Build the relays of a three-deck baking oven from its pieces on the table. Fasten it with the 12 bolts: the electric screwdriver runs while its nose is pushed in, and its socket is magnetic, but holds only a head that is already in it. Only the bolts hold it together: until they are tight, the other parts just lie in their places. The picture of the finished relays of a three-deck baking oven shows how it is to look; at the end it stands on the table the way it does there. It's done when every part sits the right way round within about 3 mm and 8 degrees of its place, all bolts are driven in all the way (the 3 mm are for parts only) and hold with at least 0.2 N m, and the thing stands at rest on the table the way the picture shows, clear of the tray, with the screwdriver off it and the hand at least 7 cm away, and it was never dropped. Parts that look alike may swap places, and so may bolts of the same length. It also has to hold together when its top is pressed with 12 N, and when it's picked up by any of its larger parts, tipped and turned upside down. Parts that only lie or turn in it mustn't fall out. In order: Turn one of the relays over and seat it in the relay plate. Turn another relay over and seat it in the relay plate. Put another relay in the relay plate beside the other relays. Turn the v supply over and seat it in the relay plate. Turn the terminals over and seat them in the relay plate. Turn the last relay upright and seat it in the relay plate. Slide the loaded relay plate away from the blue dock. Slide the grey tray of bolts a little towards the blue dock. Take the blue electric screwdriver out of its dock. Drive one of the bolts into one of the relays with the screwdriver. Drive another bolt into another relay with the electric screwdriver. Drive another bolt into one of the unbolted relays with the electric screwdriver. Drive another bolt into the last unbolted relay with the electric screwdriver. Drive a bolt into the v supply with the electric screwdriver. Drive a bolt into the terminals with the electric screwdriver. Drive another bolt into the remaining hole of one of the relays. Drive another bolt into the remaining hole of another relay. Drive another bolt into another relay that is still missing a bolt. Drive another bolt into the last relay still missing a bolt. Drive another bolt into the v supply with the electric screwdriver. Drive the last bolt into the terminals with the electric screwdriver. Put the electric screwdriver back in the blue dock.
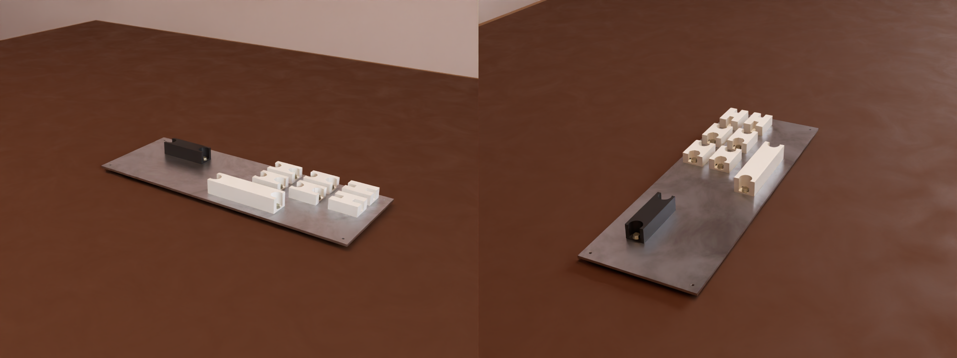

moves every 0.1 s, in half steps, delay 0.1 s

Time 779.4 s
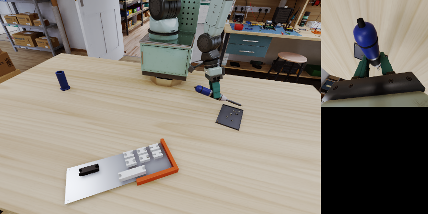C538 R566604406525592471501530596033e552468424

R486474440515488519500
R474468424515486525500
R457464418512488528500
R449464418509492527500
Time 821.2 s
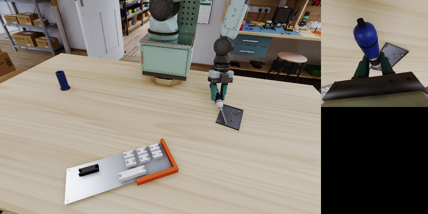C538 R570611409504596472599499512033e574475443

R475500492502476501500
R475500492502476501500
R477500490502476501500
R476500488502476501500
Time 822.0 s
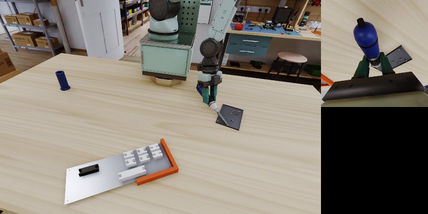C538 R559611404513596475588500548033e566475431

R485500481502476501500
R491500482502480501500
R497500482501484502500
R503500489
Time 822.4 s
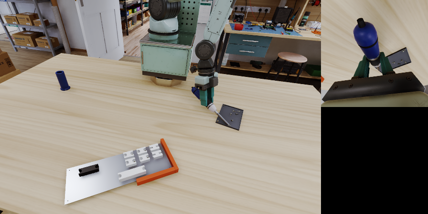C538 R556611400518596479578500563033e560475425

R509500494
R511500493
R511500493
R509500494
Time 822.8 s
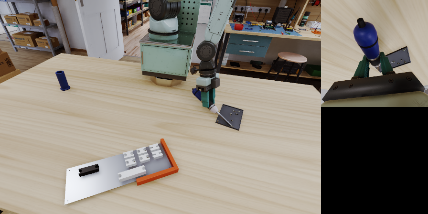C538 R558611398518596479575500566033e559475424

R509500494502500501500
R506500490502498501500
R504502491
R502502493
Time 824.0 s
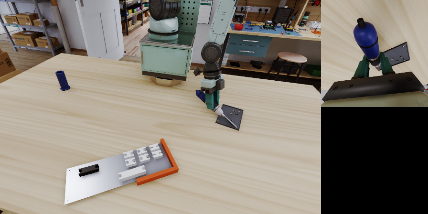C538 R562611395519596480574499568033e557474422

R502502493
R504502493
R506502490
R506500490
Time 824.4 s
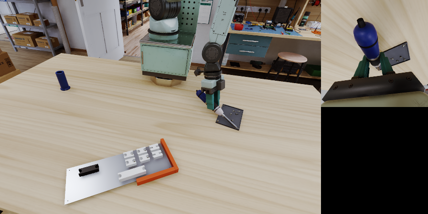C538 R562611395519596481574499568033e556474422

R506500490
hold
hold
hold
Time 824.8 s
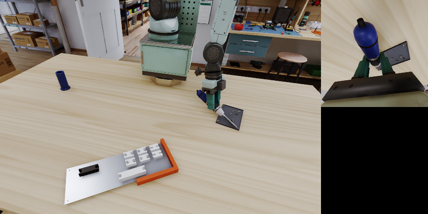C538 R562611394518597481573499568033e556474421

hold
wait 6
R504502493
hold
R506502490
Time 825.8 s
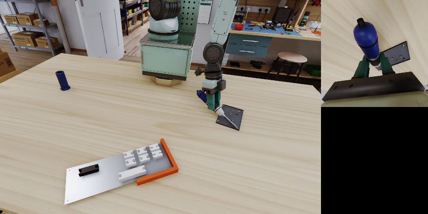C538 R562611394518596481573499568033e556474421

hold
R501498498
R493490504
R493476506498502501500
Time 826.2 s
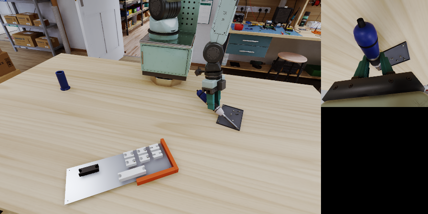C538 R562610395518596481574500568033e556474422

R495462505
R497468505
hold
hold
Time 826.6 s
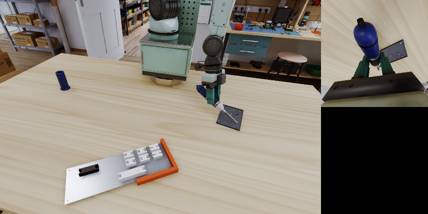C538 R561605395518596480574500567033e553468425

hold
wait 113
R495496495499498504500
R481494484497492511500
R469490475494484516500
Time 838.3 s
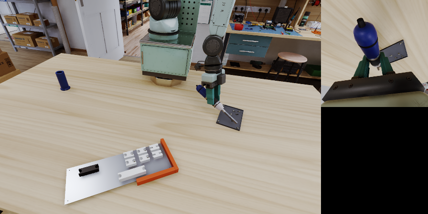C538 R561605395517597480574501567033e553468425

R459486470494480522500
R453482473495476526500
R453478479498474525500
R457478487506474523500
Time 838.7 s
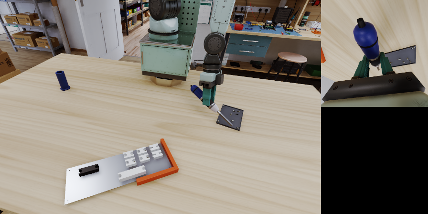C538 R552602389504597478562515577033e552467426

R463478493511472520500
R471478500514470515500
R483480505517470510500
R494486508518470504500
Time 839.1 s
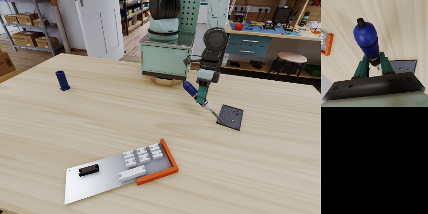C538 R544598388494599485541517590033e535462420

R503494510517470495500
R512504507516470490500
R522510504515470486500
R529514500512470482500
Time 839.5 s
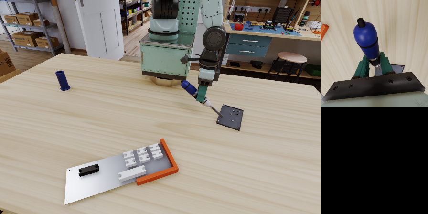C538 R544597390497600496519504598033e518464412

R532518496507470480500
R537520490502472477500
R540522487500472475500
R535526484498476478500
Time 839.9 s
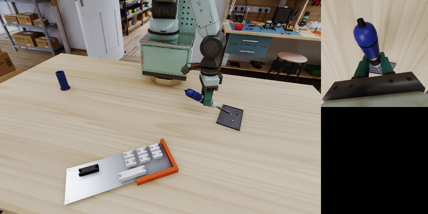C538 R551601389512599504497497600033e506472405

R527532486497484482500
R518528491497490488500
R508514498498496494500
R502502499
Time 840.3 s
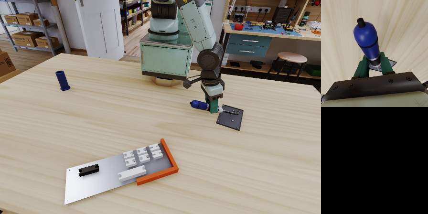C538 R557607386525597505482500598033e501482399

hold
hold
hold
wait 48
R503500503500496500500
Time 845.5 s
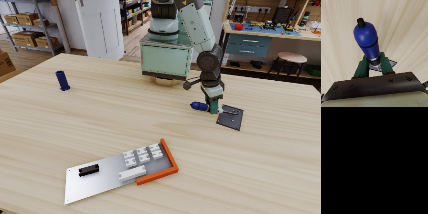C538 R558608386526597505482500598033e501482398

R506504509500494500500
R506508507500494500500
R503508503
R502508501
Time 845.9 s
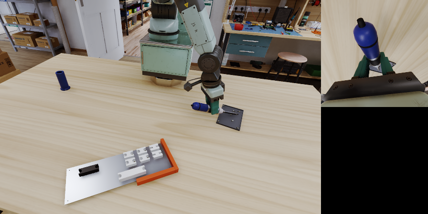C538 R559609387525597506479500598033e502483398

R504508501
R504506501
hold
R502502499
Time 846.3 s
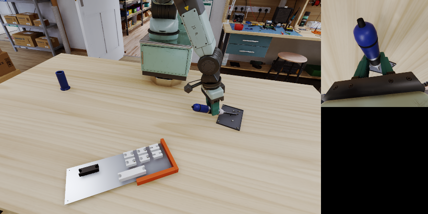C538 R560611387527596506478500598033e503485397

R502500501
R502500501
R504500501
R506500500
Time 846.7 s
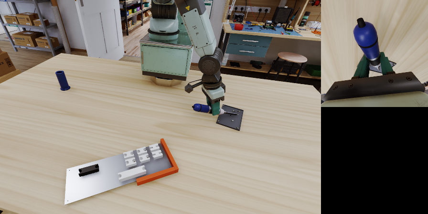C538 R560611388527596506478500598033e503485397

R511500501
R511502503
R511502503
R509500504
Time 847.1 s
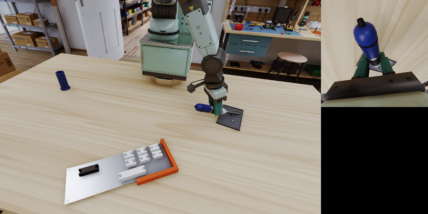C538 R563611388527596506478500598033e505485397

R511500501
R510500499499496504500
R511500495499492504500
R509500487499486502500
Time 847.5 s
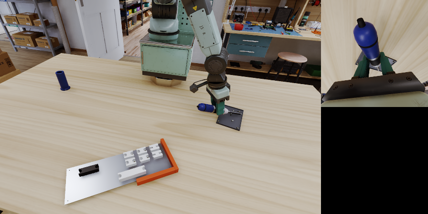C538 R565611388526596506477500597033e507485397

R509502479499480502500
R510502477499476502500
R513502478499474502500
R513502480499476502500
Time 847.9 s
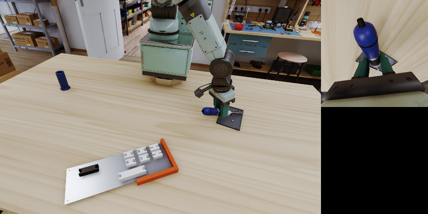C538 R568611384525596511461500592033e503491394

R515500479499476502500
R515500479499476504500
R518500481499474502500
R520502482499474502500
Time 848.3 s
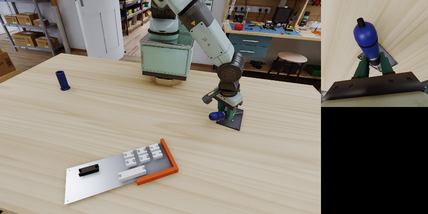C538 R571611380522596516444499583033e501498391

R519500485497478503500
R516500491497486503500
R510502499498492501500
R509502504
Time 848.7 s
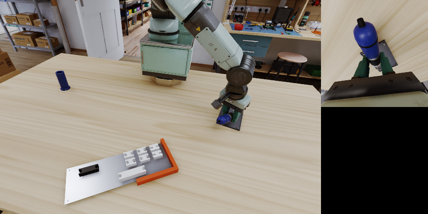C538 R575611378520596519433499574033e503503390

R507500504
R505500505
R505500505497502503500e506496500
hold
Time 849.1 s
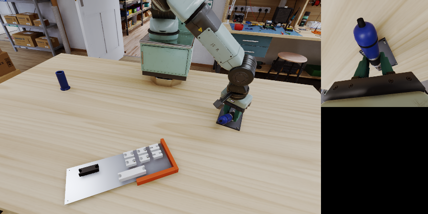C538 R576611379520596519432499573033e504503390

R502502501
R503502503
R505502503
R505502503
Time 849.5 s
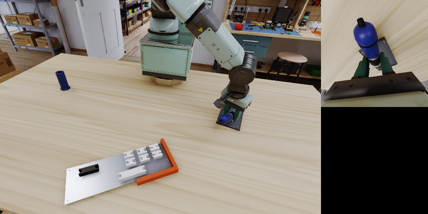C538 R576611379519596519432499573033e504504390

R505502505
R506502507
R506502507
R507502504
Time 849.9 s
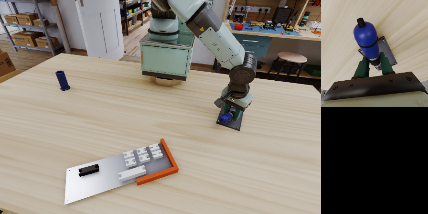C538 R577611380519596519432499573033e505503390

R508502506
hold
hold
hold
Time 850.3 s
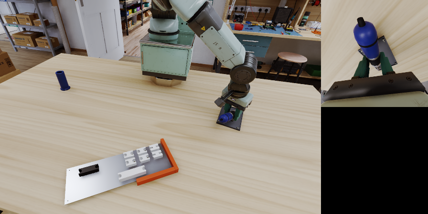C538 R577611380518597518432499573033e506503390

R507502504
hold
hold
R499492498
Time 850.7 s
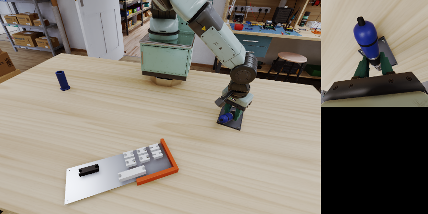C538 R577611381518597518432499573033e506503390

R494482493
R497468497493502506500
R502458501484500517500
R510456508479500522500
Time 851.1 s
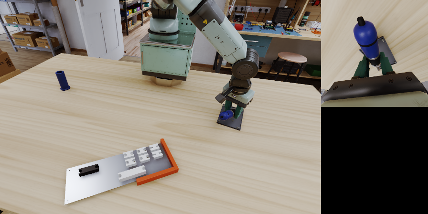C538 R577606380515598514433500574033e506499391

R511456511476500527500
R514458513476500527500
R516460514476500527500
R517462516476500527500
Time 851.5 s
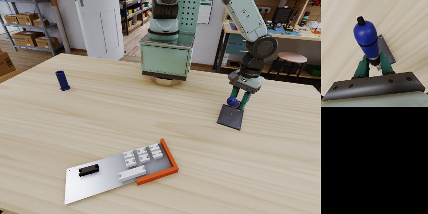C538 R579597382496600496433500574033e523484399

R520462520476500527500
R522466521476500527500
R524468520476498527500
R525470522476500527500
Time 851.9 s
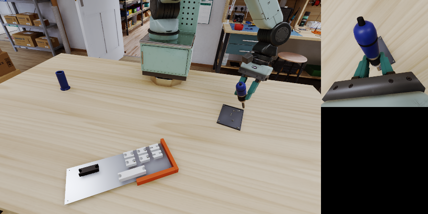C538 R584590387476595478433500574033e539477409

R525472524474500528500
R528476526474500528500
R530478525476500527500
R530482525476500527500
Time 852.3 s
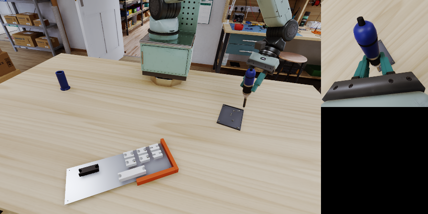C538 R590584392458582461433500574033e555477418

R528486526476500525500
R526486526476498525500
R525488522478500525500
R519494518484500519500
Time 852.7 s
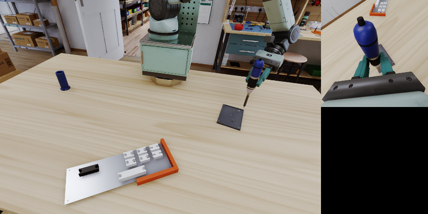C538 R595581397444564448432500574033e570484427

R513496511489500511500
R508496506
R503498503499500502500
hold
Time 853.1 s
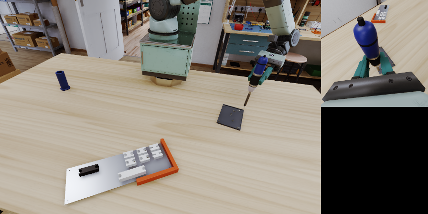C538 R598580400439556444433501574033e576489432

hold
hold
hold
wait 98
R491498496
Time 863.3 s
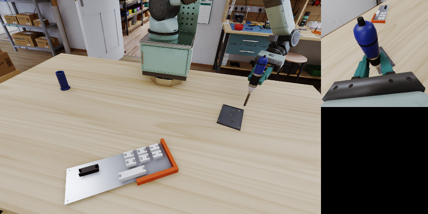C538 R598581400439556444433500574033e576489432

R470498489500502500500
R445498481498506501500e472482474
R420496474499510502500
R404496468501512502500
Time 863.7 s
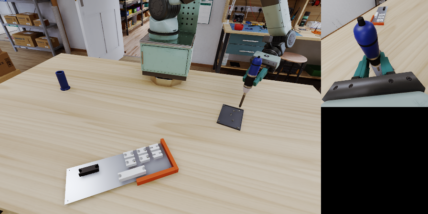C538 R589581397437556445435501576033e573487429

R400496467500512500500
R400494467500512500500
R404494468501510502500
R404496466499510502500
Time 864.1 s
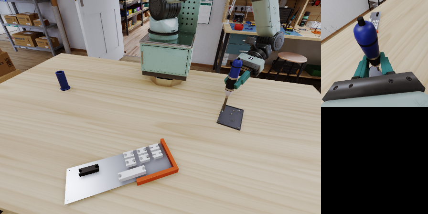C538 R570580390433556450441501580033e563480423

R402494460499512502500
R405494455500512500500
R412494449500510500500
R415494444499510502500
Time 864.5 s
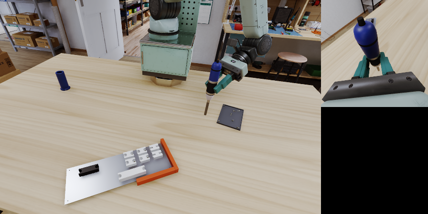C538 R546579380429556457448500586033e552475417

R419496439499510502500
R423496436500510500500
R424494431500510500500
R425492427498510501500
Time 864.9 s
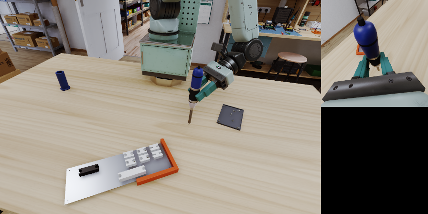C538 R528578366425555463455500589033e542474412

R429494428498510501500e453514471
R427494422499510502500
R434494422501508502500
R435494420500508500500
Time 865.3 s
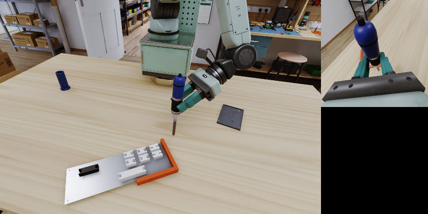C538 R513577349422554468462500593033e532477405

R438496423498508501500
R438498421498508501500
R437496420498508501500
R444502428499508502500
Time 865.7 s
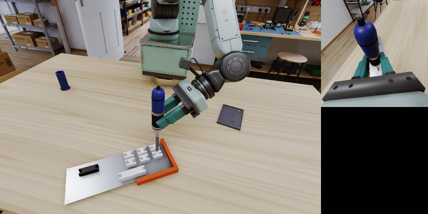C538 R498577332420554474469500595033e524484399

R459516449
R482520472500502500500
R493510488
hold
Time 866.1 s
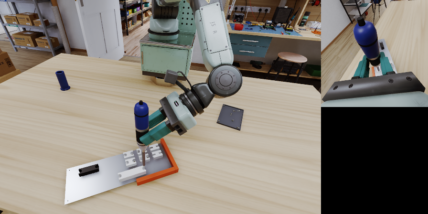C538 R491580322419554477473500596033e520493394

R502498499
hold
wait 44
R500502500
R500508500
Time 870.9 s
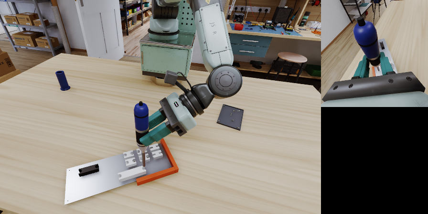C538 R491580322419554477472500596033e520494394

R500510500
R502508499
R502508499
R500508500
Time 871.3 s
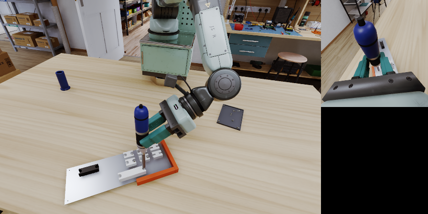C538 R491582322419554477472500596033e520495393

R500506500
R500504500
R500504500
R500504500
